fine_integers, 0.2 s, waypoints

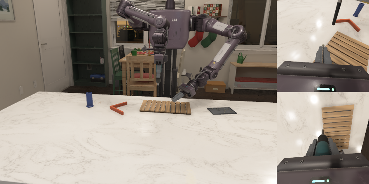R 526 -36 998, 0 0 -100, -100 0 0, 33. L 504 59 845, 43 -75 -51, -86 -50 2, 2. Base. Camera 1741 43 1273, -94 -15 -30, -16 99 0
52618,-3585,99759,22190,-22213,45,3311,50449,5901,84465,20522,-11674,11575,220,0,0,0

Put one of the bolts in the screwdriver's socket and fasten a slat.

52652,-3597,99866,22211,-22230,11,0,51088,1675,84267,17542,-10977,13463,481,13,14,4
